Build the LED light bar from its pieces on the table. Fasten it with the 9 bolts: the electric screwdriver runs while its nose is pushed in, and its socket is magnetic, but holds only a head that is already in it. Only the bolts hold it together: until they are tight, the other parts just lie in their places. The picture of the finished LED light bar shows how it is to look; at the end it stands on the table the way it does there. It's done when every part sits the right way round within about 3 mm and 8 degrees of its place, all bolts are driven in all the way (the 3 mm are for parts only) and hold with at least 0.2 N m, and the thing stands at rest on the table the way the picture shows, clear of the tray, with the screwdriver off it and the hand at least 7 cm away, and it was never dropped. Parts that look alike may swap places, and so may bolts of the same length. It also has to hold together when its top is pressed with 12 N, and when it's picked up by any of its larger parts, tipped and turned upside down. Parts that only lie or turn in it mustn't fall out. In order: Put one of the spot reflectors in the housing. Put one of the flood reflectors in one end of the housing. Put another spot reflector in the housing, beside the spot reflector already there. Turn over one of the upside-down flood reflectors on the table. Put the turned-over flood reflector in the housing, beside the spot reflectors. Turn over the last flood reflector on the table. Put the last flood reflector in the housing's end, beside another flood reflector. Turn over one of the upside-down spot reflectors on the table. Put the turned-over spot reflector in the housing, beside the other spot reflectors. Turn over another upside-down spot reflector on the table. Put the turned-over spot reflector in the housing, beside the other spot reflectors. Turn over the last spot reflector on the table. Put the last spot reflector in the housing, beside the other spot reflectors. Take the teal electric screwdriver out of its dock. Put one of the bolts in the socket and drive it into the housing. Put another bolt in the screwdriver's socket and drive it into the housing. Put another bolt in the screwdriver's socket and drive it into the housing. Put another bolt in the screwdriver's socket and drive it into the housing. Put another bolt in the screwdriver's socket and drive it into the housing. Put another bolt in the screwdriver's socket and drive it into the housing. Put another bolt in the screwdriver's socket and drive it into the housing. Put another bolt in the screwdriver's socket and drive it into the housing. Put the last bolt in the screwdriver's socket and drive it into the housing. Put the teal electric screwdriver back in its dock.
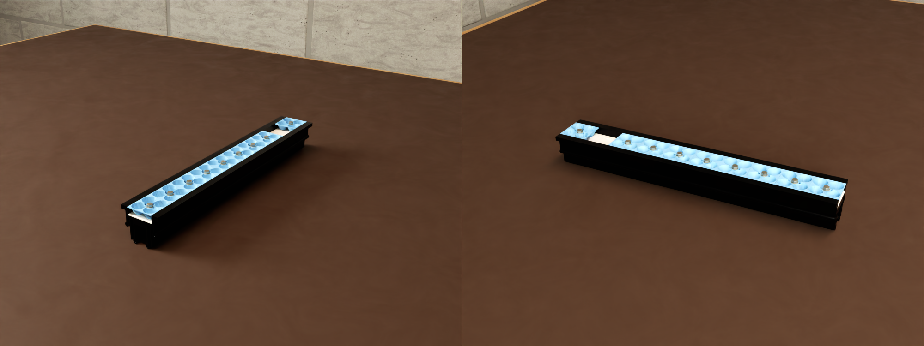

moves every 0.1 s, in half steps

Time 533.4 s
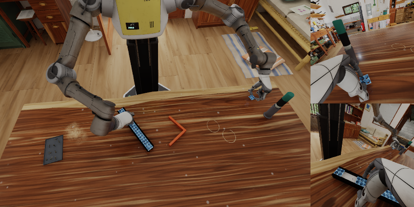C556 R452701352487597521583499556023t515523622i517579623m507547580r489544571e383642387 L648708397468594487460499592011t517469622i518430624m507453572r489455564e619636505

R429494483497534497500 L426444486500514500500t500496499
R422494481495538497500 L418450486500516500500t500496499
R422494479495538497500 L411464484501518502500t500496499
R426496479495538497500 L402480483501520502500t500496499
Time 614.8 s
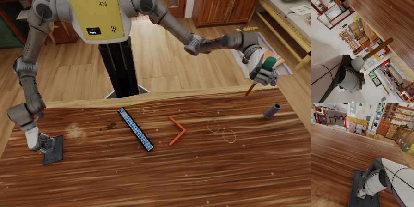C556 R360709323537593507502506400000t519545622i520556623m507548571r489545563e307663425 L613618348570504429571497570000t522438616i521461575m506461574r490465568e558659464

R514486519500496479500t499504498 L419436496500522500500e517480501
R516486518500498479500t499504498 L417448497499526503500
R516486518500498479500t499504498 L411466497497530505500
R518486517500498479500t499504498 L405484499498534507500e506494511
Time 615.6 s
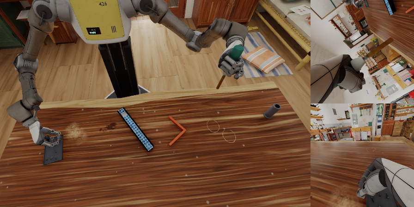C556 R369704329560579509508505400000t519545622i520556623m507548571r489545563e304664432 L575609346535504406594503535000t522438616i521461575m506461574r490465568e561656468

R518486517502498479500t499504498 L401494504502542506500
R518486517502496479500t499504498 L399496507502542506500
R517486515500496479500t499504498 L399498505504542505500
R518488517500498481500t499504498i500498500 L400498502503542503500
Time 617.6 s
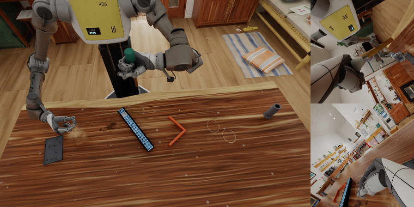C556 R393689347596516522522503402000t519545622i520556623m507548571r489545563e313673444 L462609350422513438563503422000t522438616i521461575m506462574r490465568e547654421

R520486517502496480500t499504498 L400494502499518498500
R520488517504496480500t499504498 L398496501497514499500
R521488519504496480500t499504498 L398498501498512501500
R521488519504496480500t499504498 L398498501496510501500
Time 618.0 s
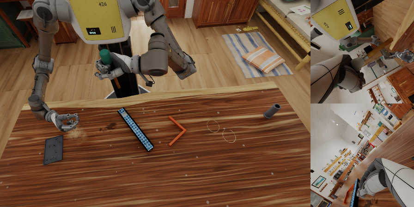C556 R397686350597501525525502403000t519545622i520556623m507548571r489545563e318677446 L440609350417512446554501416000t522438616i521461575m506462574r490465568e537654409

R520486517504496480500t499504498 L398496501496510501500r500492488
R522486516504496480500t499504498 L395496500496508501500m500489490
R524488517504496480500t499504498 L395496500497502503500
R525490519505496482500t499504498 L393498500497498503500
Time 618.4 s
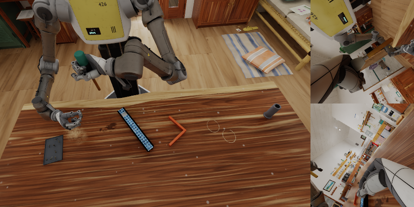C556 R401683353596488527527502404000t519545622i520556623m507548571r489545563e324681448 L421608350414510449551499414000t522438616i521461575m506462574r490465568e524654400

R523490520505496482500t499504498 L394500502495496504500
R518490517505498484500t499504498 L396502504495494504500
R512492513503498489500t499504498 L406502502495492506500
R509494508502498493500t499504498 L422502504497494505500r499491488
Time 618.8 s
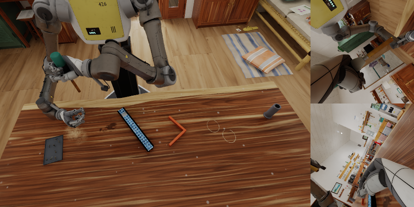C556 R405681357593476528529501404000t519545622i520556623m507548571r489545563e329683450 L397609349416505446554498416000t522438616i521461575m506462574r490465568e510656395

Rt499504498 L449504504497496503500
Rt499504498 L474502504
Rt499504498 L490500503
Rt499504498
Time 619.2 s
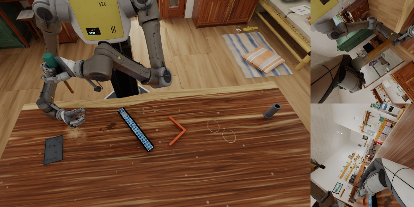C556 R405681356593475528530502404000t519545622i520556623m507548571r489545563e329683450 L392610349417503445555497417000t522438616i521461575m506462574r490465568e504657394

R501498504t499504498
Rt499504498 Lr499491489
Rt499504498 L501498504501500497500
Rt499504498 Li501493486
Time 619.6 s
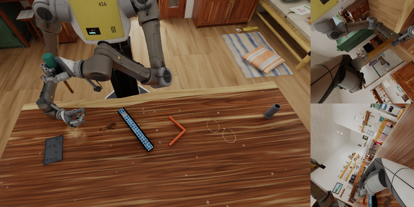C556 R405681357593475528530502404000t519545622i520556623m507548571r489545563e329683450 L392610349417504445555497417000t522438616i521461575m506462574r490465568e504657394

Rt499504498
Rt499504498
Rt499504498
Rt499504498
Rt499504498
Rt499504498 Lm500489491
Rt499504498
Rt499504498
Rt499504498
Rt499504498
Rt499504498
Rt499504498
Rt499504498 Li500493486
Rt499504498
Rt499504498 Lm499489490
Rt499504498
Rt499504498
Rt499504498
Rt499504498
Rt499504498
Rt499504498
Rt499504498 L504510501m500489490
Rt499504498 L506530500
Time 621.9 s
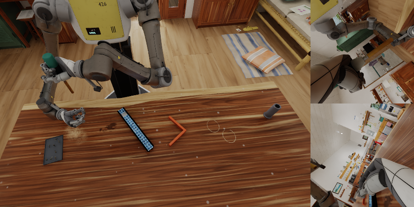C556 R405681357593475528530502404000t519545622i520556623m507548571r489545563e329683450 L392611349417504445555497417000t522438616i521461575m506461574r490465568e504657395

Rt499504498 L510560497499500498500
Rt499504498 L511582494
Rt499504498 L512590492501500497500
Rt499504498 L511586494i500493487e504534541
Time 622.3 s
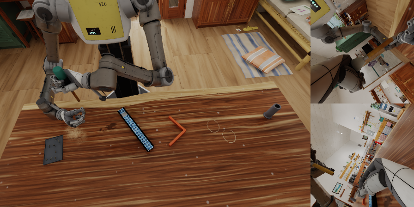C556 R405681357593475528530502404000t519545622i520556623m507548571r489545563e329683450 L393624348417504445555496417000t522438616i521461575m506461574r490465568e507663402

Rt499504498 L508572498
Rt499504498 L503556501
Rt499504498 L501538504
Rt499504498 L503522503
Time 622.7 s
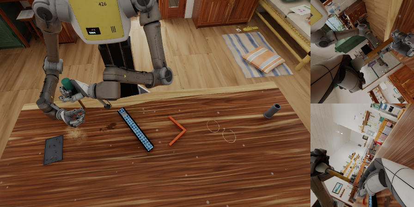C556 R405681357593475528530502404000t519545622i520556623m507548571r489545563e329683450 L394640347417504445555497417000t522437616i521460575m506461574r490465568e507669408

Rt499504498 L503508503
Rt499504498 L501500502
Rt499504498 L501498502
Rt499504498 Lm500489491
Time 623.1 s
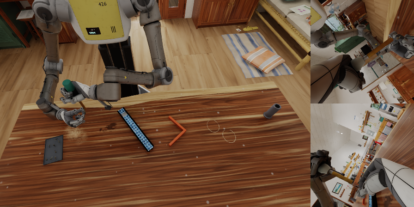C556 R405681357593475528530502404000t519545622i520556623m507548571r489545563e329683450 L394642347417505445555497417000t522437616i521460575m506461574r490465568e507669409

Rt499504498 Li501493486
Rt499504498
Rt499504498
Rt499504498
Rt499504498
Rt499504498
Rt499504498
Rt499504498 Lm500489490
Rt499504498
Rt499504498
Rt499504498
Rt499504498
Rt499504498
Rt499504498
Rt499504498 Li500493486
Rt499504498
Rt499504498
Rt499504498
Rt499504498
Rt499504498
Rt499504498
Rt499504498
Rt499504498
Rt499504498
Rt499504498
Rt499504498
Rt499504498
Rt499504498
Rt499504498
Rt499504498
Rt499504498
Rt499504498
Rt499504498
Rt499504498
Rt499504498
Rt499504498
Rt499504498
Rt499504498
Rt499504498
Rt499504498
Rt499504498
Rt499504498
Rt499504498
Rt499504498
Rt499504498
Rt499504498
Rt499504498 Li501493486
Rt499504498
Rt499504498 L503496501500498500500
Rt499504498 L503498501500492500500
R501496502t499504498 L502500499500486500500
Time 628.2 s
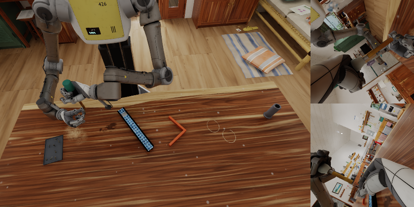C556 R405681357593475528530502404000t519545622i520556623m507548571r489545563e329683450 L394641347418504443557497418000t522437616i522461575m506461574r490465568e507670410

R501494502t499504498 L503500497498478501500
Rt499504498 L507500496497472503500
R501496502t499504498 L507500496497470503500
Rt499504498 L508500498499472503500i500493486e487526533
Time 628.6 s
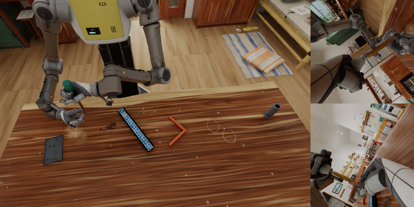C556 R405680357593475528530502404000t519545622i520556623m507548571r489545563e329683450 L396642344431502428572496431000t522437616i522460575m506461574r490465568e504675417

Rt499504498 L506500498501480502500e498514520
Rt499504498 L504498501500488500500
Rt499504498 L503498501500494500500e500502506
Rt499504498
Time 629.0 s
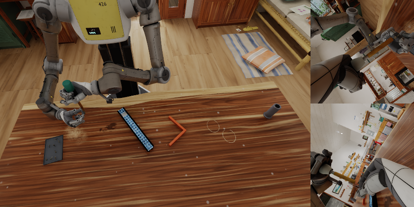C556 R405680357593475528530502404000t519545622i520556623m507548571r489545563e329683450 L396642344437501422577497437000t522437616i521460575m506461574r490465568e504677420

R501496504t499504498
Rt499504498
Rt499504498
Rt499504498
Rt499504498
Rt499504498
Rt499504498
Rt499504498
Rt499504498
Rt499504498
Rt499504498
Rt499504498
Rt499504498
Rt499504498
Rt499504498
Rt499504498
Rt499504498
Rt499504498
Rt499504498
Rt499504498
Rt499504498
Rt499504498
Rt499504498
Rt499504498 Lr499491489
Rt499504498
Rt499504498
Rt499504498
Rt499504498
Rt499504498
Rt499504498
Rt499504498
Rt499504498
Rt499504498
Rt499504498
Rt499504498
Rt499504498
Rt499504498 Li501493485
Rt499504498
Rt499504498
Rt499504498
Rt499504498 Lm499489490
Rt499504498
Rt499504498
Rt499504498
Rt499504498 Lm500489490
Rt499504498 Li500493485
Rt499504498
Rt499504498
R501494502t499504498
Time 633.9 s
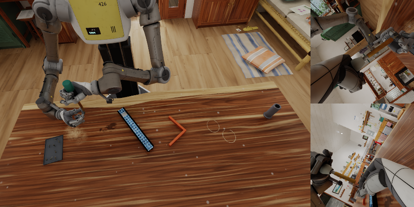C556 R405680357593475528530502404000t519545622i520556623m507548571r489545563e329683450 L396642344437501422578497437000t522437616i521461575m506461574r490465568e504677420

R503490503t499504498
R503490503t499504498
R503492503t499504498
Rt499504498
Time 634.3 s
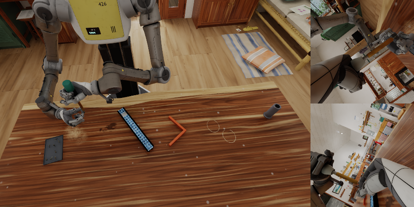C556 R405678357593475528530502404000t519545622i520556623m507548571r489545563e328683450 L396642344437501422578497437000t522437616i521461575m506461574r490465568e504677420

R503496501500498500500t499504498
R503496501500496500500t499504498 Lm500489490
R503496501500496500500t499504498
Rt499504498
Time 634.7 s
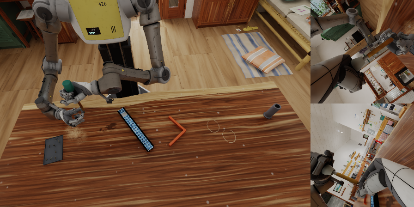C556 R405678357592475530532502405000t519545622i520556623m507548571r489545563e328683449 L396642343437501422578497437000t522437616i521461575m506461574r490465568e504677420

R503496503500502500500t499504498
R504496505498508501500t499504498 Lr500491489
R504496505498510501500t499504498
R501496502t499504498
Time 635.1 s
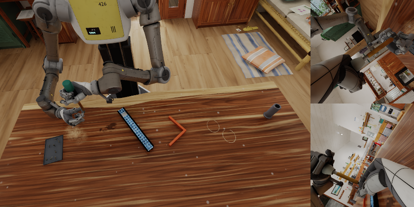C556 R406678357593475526527501404000t519545622i520556623m507548571r489545563e329683451 L396642344437501422578497437000t522437616i521461575m506461574r490465568e504677420

R500496500500500500500t499504498
R500496500500496500500t499505498i501497499 L503498501
R501496502500494500500t499505498
Rt499504498
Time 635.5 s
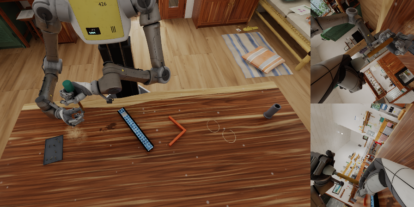C556 R405677357593475528530501405000t519545622i520557624m507548571r489545563e328683450 L396642343437501422578497437000t522437616i521460575m506461574r490465568e504677420

R501502502t499504498 Lr499491489
R503508501t499504498
R503514501t499504498
R501516502t499504499i500496498
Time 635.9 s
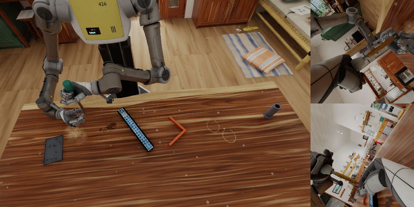C556 R405679357593475528530501405000t519546622i520556624m507548571r489545563e329683450 L396642344437500422578497437000t522437616i521461574m506461574r490465568e504677420

R501512502
hold
R501500502t500503499
Rt500503499
hold
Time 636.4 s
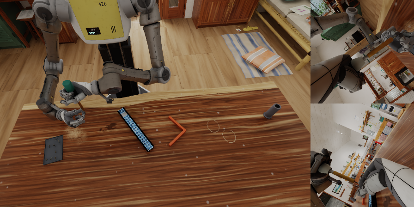C556 R405681357593475528530501405000t519546622i520556624m507548571r489545563e330683450 L396642343437501422578497437000t522437616i521461574m506461574r490465568e504677420

Rm500500501r500500501
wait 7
Lm500489491
Lr499491489
hold
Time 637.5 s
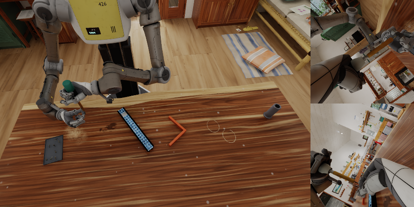C556 R405681357593475528530501405000t519546622i520556624m507548572r489545564e330683450 L396642343437501422578497437000t522437616i521460575m506461574r490465568e504677420

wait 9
Lm500489490
hold
Li501493486
hold
hold
hold
hold
Li500493486
hold
hold
hold
hold
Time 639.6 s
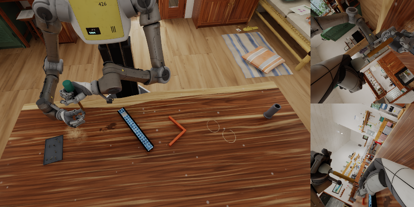C556 R405681357593475528530501405000t519546622i520556624m507548572r489545564e330683450 L396642343437501422578497437000t522437616i521460575m506461574r490465568e504677420

hold
hold
hold
hold
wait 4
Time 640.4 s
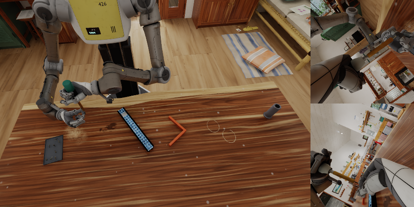C556 R405681357593475528530501405000t519546622i520556624m507548572r489545564e330683450 L396642343437501422578497437000t522437616i521460575m506461574r490465568e504677420

hold
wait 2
Lr498492489
hold
hold
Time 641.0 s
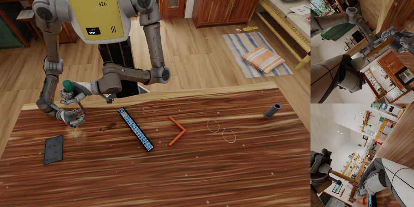C556 R405681357593475528530501405000t519546622i520556624m507548572r489545564e330683450 L396642343437501422578497437000t522437616i521460575m506461574r489465568e504677420

hold
Lr499491489
hold
hold
Lr500491489
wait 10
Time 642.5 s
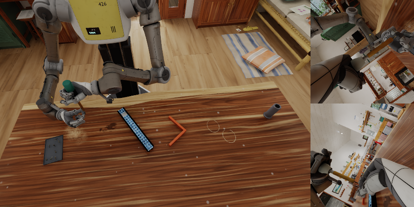C556 R405681357593475528530501405000t519546622i520556624m507548572r489545564e330683450 L396642343437501422578497437000t522437616i521460575m506461574r490465568e504677420

hold
Lm499489491
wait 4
Li501493485
Lm500489490
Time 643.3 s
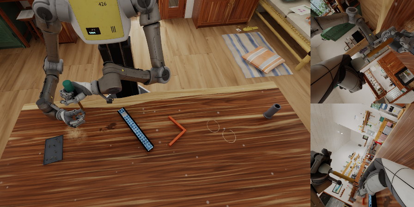C556 R405681357593475528530501405000t519546622i520556624m507548572r489545564e330683450 L396642343437501422578497437000t522437616i522461574m506461574r490465568e504677420

hold
hold
Lr499492489
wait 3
Li500493485
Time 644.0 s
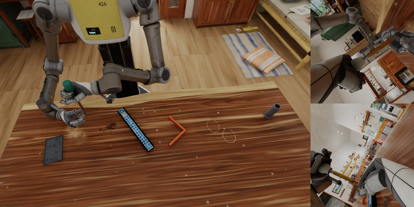C556 R405681357593475528530501405000t519546622i520556624m507548572r489545564e330683450 L396642343437501422578497437000t522437616i522461574m506461574r490465568e504677420

hold
hold
hold
hold
hold
Lm500489491
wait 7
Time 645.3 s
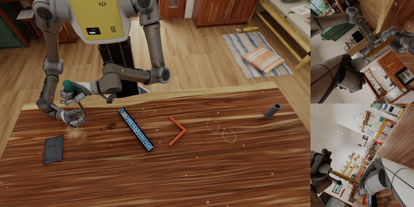C556 R405681357593475528530501405000t519546622i520556624m507548572r489545564e330683450 L396642343437501422578497437000t522437616i521460574m506461574r490465568e504677420

hold
hold
hold
hold
Lm500489490
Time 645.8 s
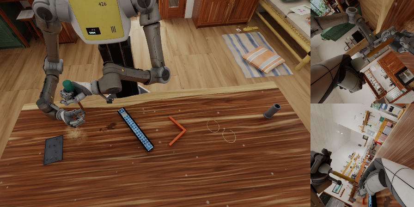C556 R405681357593475528530501405000t519546622i520556624m507548572r489545564e330683450 L396642343437501422578497437000t522437616i521461574m506461574r490465568e504677420

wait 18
L504496501
L514490498501500497500
L533486492503500495500
L558488486505500494500
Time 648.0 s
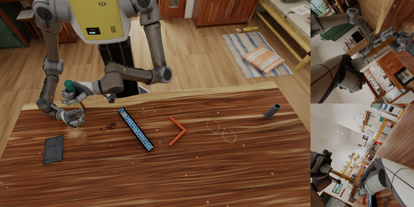C556 R405681357593475528530501405000t519546622i520556624m507548572r489545564e330683450 L399641342437502422578496437000t522437616i521461574m506461574r490465568e507675418

R501500502t500503499 L580496481i501493486e569476493
R498504501t500500499i500499499m499500502r500499502 L596504478
R491510499500498500500t500498500i500501500m499498504r500499505 L600512477501500497500
R483514493497494505500t499494500i499506500m500500504r500499506 L598520479e574476521
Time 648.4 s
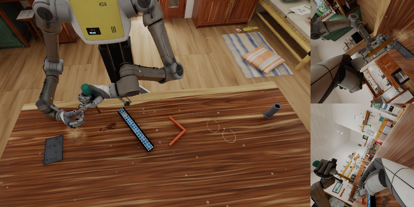C556 R404683356592476529531501405000t519545622i520557624m507547575r489544568e330683449 L420643337437504422578495437000t522437616i522460574m506461574r490465568e523670419

R479518488495486512500t499494501r500499505 L594530479i500493486
R479514481493478517500m500500502 L592540479
R481508479492472521500m500500502 L591542477
R480504477489470525500m500500502 L590544480
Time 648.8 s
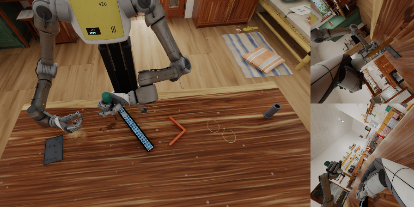C556 R399686353589489545546502411000t518540623i519562624m507547578r489543571e325680438 L439651333437504422578495437000t522437616i521460574m506461574r490465568e534667426

R482506476486470523500m500500502 L588544480
R483506478486470523500m500500502 L590544480
R483506478486468521500 L588544479r500491489
R482508476484468522500 L578546482
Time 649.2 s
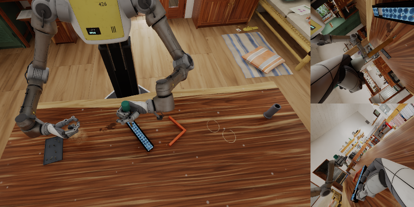C556 R394689348577507564564502423000t518540623i519562624m507547580r489543571e322672421 L458661328437504422577495437000t522437616i521460574m506461573r490465568e539667431

R484508476481468521500 L561546487
R485506478481470521500 L536544493
R483506478481470519500 L515540500
R483506478480468517500 L504528501
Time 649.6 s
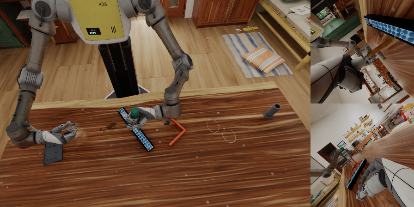C556 R391692344561524575577502436000t518540623i519562624m507547580r489543571e323665405 L464669327437504423577495437000t522437616i521460574m506461573r490465568e538668433

R485506478478468517500 L503516501
R487508479478468515500 Lm500489491
R486508481477468514500 Lr499491489
R486506481476468512500
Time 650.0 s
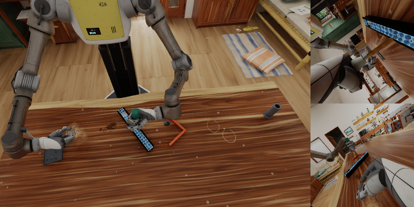C556 R385695339537543582591503458000t518539623i519562624m507547580r489543571e329657391 L465672326437504422577495437000t522437616i521460574m506461574r490465568e538669433

R486506481475468512500
R486506483474468510500
R484506484474470510500
R484506484475470508500
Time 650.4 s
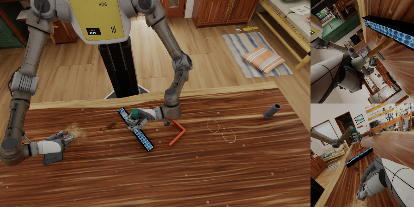C556 R381698334516560579597504478000t518539623i519562624m507547580r489543571e334650382 L465672326437504422577495437000t522437616i521460574m506461574r490465568e538669433

R484506484475468506500e522458457
R484508484474468504500
R483506485474468504500
R485506486473470502500
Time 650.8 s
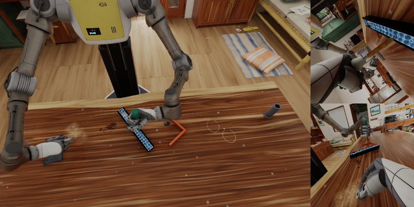C556 R377700330497573568600504500000t518539623i519562624m507547580r489543571e338644376 L465672326437504422577495437000t522437616i521460574m506461574r490465568e538669433

R485506486473470500500
R483508486475468500500
R481508487474468498500
R481508487473470496500
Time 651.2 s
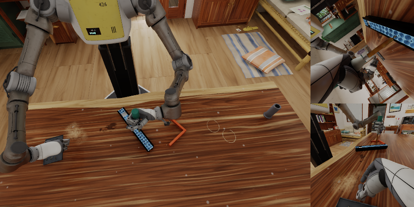C556 R373703325485585551597505522000t518540623i519562624m507547580r489543571e339642374 L465672326437504422577495437000t522437616i521460574m506461574r490465568e538669433

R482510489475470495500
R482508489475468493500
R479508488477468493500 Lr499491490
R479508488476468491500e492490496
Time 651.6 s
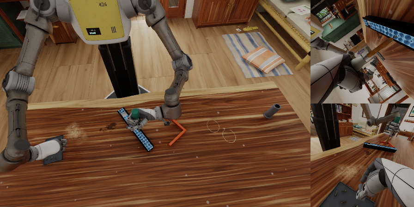C556 R368706321480593531590505543000t518540623i519562624m507547580r489543571e338641374 L465672326437504422577495437000t522437616i521460574m506461574r490465568e538669433

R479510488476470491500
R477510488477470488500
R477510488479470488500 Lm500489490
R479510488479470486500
